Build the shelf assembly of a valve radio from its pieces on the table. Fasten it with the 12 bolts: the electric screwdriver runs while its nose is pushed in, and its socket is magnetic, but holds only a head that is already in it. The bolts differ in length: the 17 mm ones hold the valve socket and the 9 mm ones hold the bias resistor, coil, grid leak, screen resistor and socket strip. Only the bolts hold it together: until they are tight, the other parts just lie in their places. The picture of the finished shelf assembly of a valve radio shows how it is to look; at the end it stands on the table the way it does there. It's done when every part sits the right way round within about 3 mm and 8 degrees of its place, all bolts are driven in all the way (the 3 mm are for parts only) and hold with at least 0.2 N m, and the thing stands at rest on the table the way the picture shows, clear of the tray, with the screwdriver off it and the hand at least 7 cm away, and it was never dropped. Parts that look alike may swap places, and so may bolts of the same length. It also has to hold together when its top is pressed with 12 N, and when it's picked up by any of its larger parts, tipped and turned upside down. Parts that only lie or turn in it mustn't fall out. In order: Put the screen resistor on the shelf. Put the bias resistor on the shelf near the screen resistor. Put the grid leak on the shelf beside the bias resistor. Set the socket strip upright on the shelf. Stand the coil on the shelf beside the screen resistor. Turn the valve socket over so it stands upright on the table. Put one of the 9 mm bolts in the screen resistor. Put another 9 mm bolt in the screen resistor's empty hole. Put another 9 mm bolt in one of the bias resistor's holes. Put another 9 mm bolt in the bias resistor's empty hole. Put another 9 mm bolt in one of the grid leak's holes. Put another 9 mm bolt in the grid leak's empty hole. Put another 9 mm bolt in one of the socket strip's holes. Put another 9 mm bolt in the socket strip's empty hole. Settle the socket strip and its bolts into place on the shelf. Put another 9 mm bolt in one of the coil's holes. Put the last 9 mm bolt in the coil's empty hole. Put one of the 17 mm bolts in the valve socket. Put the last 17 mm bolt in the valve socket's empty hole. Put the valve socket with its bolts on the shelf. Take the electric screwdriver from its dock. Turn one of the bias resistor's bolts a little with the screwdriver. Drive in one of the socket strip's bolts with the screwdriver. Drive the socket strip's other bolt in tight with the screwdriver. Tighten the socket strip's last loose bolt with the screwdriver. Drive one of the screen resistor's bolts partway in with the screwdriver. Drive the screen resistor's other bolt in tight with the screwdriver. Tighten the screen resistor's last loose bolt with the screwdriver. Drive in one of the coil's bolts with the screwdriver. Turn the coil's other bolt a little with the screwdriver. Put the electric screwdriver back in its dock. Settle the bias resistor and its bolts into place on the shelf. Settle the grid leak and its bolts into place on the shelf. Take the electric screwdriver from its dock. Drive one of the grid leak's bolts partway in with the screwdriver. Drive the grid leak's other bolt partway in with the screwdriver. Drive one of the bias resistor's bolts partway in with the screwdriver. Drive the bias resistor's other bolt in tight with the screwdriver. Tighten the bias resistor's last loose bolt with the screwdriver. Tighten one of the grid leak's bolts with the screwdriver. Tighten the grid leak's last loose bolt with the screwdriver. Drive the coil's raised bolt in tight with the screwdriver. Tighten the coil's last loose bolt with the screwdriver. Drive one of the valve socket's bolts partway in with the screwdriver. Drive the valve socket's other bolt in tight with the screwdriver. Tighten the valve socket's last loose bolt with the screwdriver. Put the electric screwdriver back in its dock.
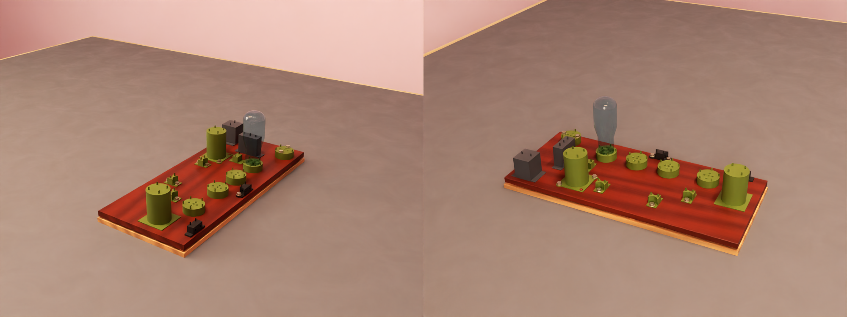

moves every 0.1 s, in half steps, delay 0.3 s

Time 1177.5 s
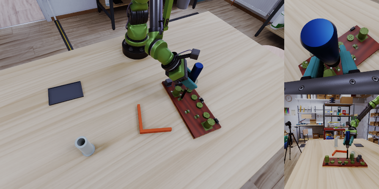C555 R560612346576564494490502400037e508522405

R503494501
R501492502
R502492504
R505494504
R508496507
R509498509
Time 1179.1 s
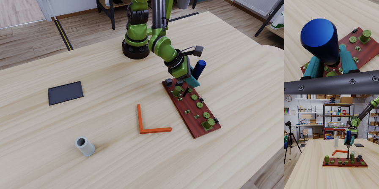C555 R562611348576565493490501400037e508521408

hold
hold
hold
hold
hold
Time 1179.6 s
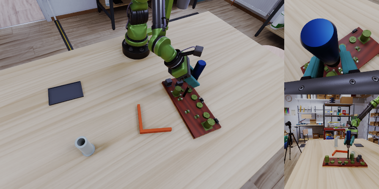C555 R562611348576565493490501400037e508521408

hold
hold
hold
hold
hold
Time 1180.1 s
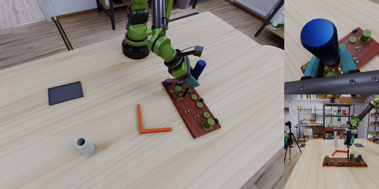C555 R562611348576565493490501400037e508521408

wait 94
R495498496
R492500490
R492500489
R491500491
R493502495
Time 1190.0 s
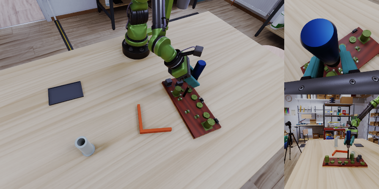C555 R562611347576565493490501400037e508521407

hold
R500502500
hold
R500500500
R499500498
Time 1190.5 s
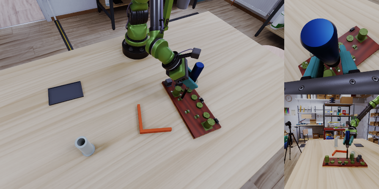C555 R560612345576565493490501400037e508521406

R499502498
hold
R500502500
hold
R498500501
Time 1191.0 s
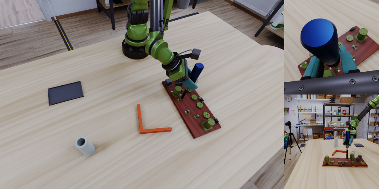C555 R560612345576565493490501400037e508522405

hold
hold
hold
R499502503
hold
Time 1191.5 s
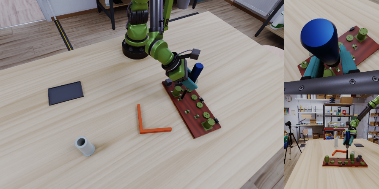C555 R560612345576565493490501400037e508522405

R499502503
hold
hold
hold
hold
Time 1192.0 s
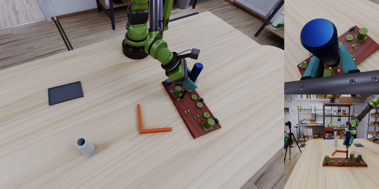C555 R560612345576565492490500400037e508522405

R501502502
R501504502
R501506502
hold
hold
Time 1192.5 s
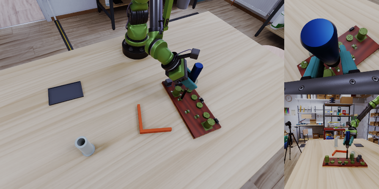C555 R560612345576565492490500400037e508522406

hold
hold
hold
hold
hold
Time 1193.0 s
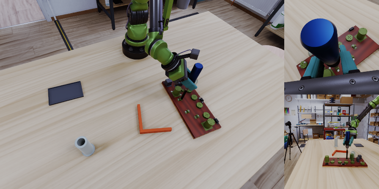C555 R560613345576564492490499400037e508522405

hold
hold
hold
hold
hold
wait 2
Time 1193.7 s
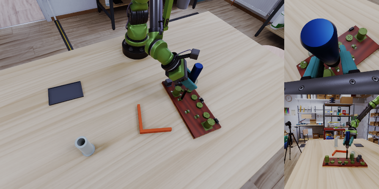C555 R560613345576564492490499400037e508522405

hold
hold
hold
hold
hold
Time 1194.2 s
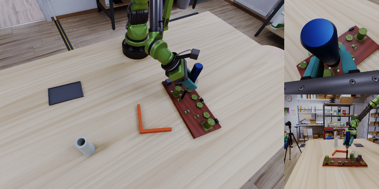C555 R560613345576564492490499400037e508522405

hold
hold
hold
hold
hold
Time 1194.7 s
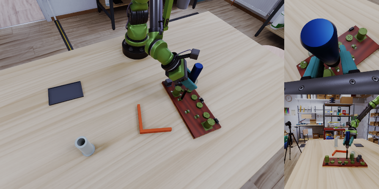C555 R560613345576564492490499400037e508522405

hold
hold
hold
hold
hold
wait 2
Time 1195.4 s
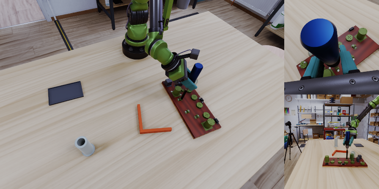C555 R560613345576564492490499400037e508522405

hold
hold
hold
hold
hold
hold
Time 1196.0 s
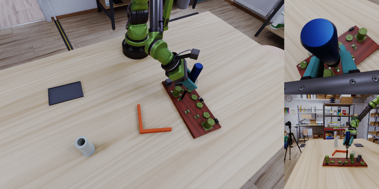C555 R560613345576564492490499400037e508522405

hold
hold
hold
hold
hold
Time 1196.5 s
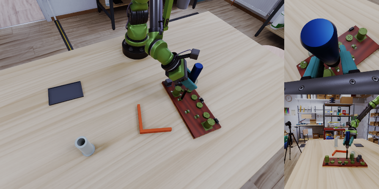C555 R560613345576564492490499400037e508522405

hold
hold
hold
hold
hold
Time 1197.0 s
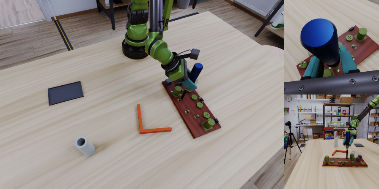C555 R560613345576564492490499400037e508522405

hold
hold
hold
hold
hold
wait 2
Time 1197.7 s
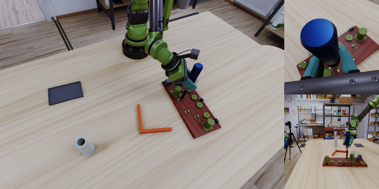C555 R560613345576564492490499400037e508522405

hold
hold
hold
hold
hold
hold
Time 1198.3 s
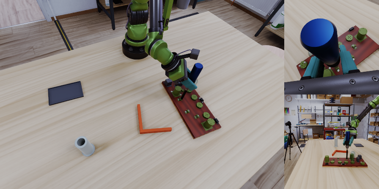C555 R560613345576564492490499400037e508522405

hold
hold
hold
hold
hold
hold
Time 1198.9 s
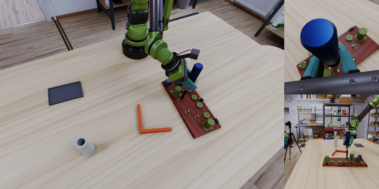C555 R560613345576564492490499400037e508522405

hold
hold
hold
hold
hold
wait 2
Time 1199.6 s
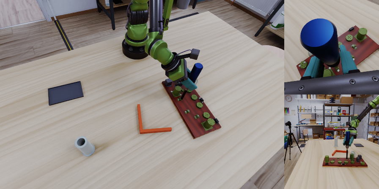C555 R560613345576564492490499400037e508522405

hold
hold
hold
hold
hold
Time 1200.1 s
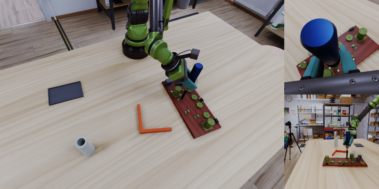C555 R560613345576564492490499400037e508522405

hold
hold
hold
hold
hold
hold
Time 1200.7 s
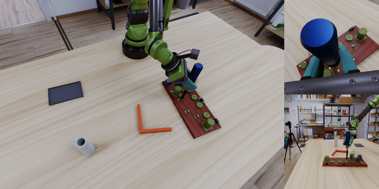C555 R560613345576564492490499400037e508522405

hold
hold
hold
hold
hold
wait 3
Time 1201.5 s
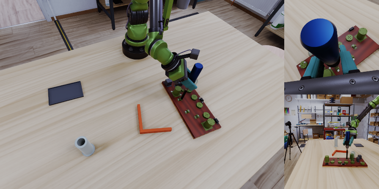C555 R560613345576564492490499400037e508522405

hold
hold
hold
hold
hold
hold
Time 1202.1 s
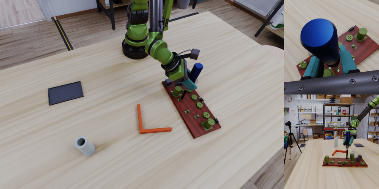C555 R560613345576564492490499400037e508522405

hold
hold
hold
hold
hold
hold
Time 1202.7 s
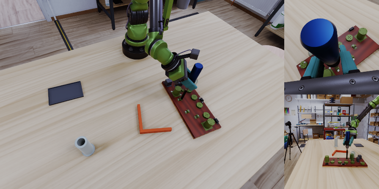C555 R560613345576564492490499400037e508522405

hold
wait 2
R501502502
R501500502
hold
R500500504
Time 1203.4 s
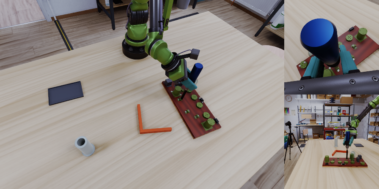C555 R560613345576564492490499400037e508522405

hold
hold
hold
hold
hold
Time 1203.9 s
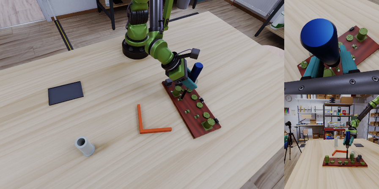C555 R560612346576565492490500400037e508522406

hold
hold
hold
hold
hold
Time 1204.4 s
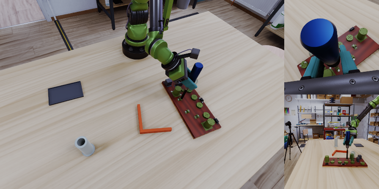C555 R560612346576565492490500400037e508522406

hold
hold
hold
hold
hold
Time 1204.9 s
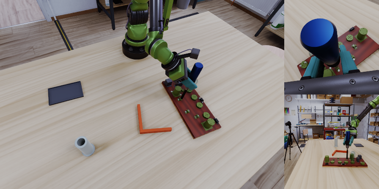C555 R560612346576565492490500400037e508522406

hold
hold
hold
hold
hold
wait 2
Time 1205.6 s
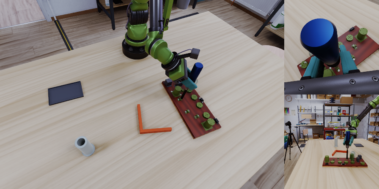C555 R560612346576565492490500400037e508522406

hold
hold
hold
hold
hold
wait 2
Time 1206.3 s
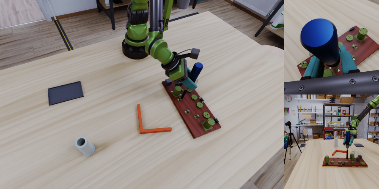C555 R560612346576565492490500400037e508522406

hold
hold
hold
hold
hold
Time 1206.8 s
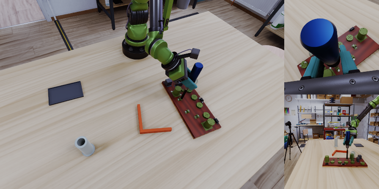C555 R560612346576565492490500400037e508522406

hold
hold
hold
hold
hold
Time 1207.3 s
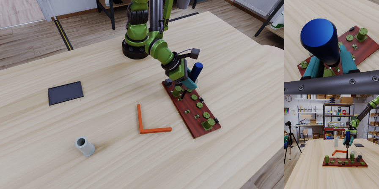C555 R560612346576565492490500400037e508522406

hold
hold
hold
hold
hold
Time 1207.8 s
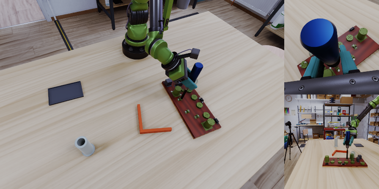C555 R560612346576565492490500400037e508522406

hold
hold
hold
hold
hold
hold
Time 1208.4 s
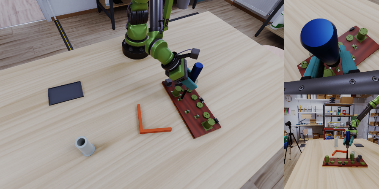C555 R560612346576565492490500400037e508522406

hold
hold
hold
hold
hold
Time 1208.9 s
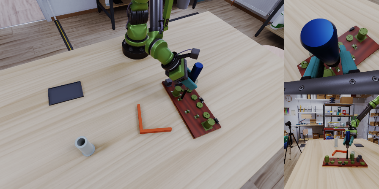C555 R560612346576565492490500400037e508522406

hold
hold
hold
hold
hold
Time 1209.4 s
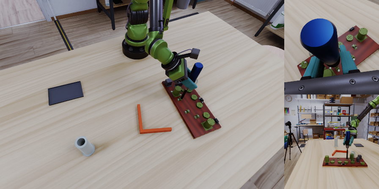C555 R560612346576565492490500400037e508522406

hold
hold
hold
hold
hold
hold
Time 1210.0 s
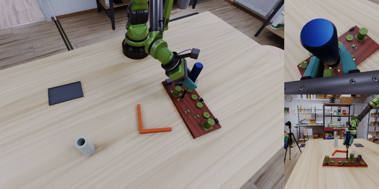C555 R560612346576565492490500400037e508522406

hold
hold
hold
hold
hold
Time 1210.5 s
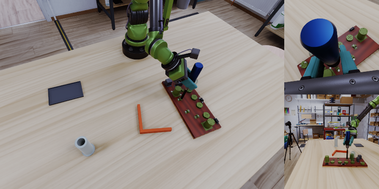C555 R560612346576565492490500400037e508522406

hold
hold
hold
hold
hold
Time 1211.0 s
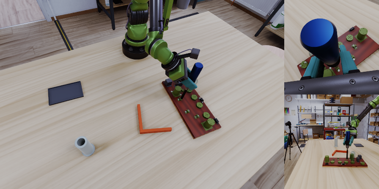C555 R560612346576565492490500400037e508522406

hold
hold
hold
hold
hold
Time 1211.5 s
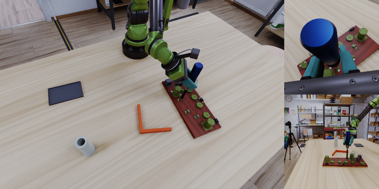C555 R560612346576565492490500400037e508522406

hold
hold
hold
hold
hold
hold
